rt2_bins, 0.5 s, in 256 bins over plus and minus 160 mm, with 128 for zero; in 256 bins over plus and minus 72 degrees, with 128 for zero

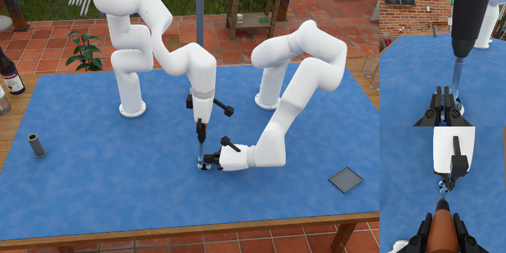R 407 -39 213, 0 0 -100, 95 -30 0, 38. L 444 -6 58, -28 -91 -31, -95 30 0, 5. Camera 1238 -154 1045, -70 6 -71, 8 100 0

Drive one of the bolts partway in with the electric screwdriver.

0 128 127 129 128 128 128 175 128 128 128 128 128 128 233
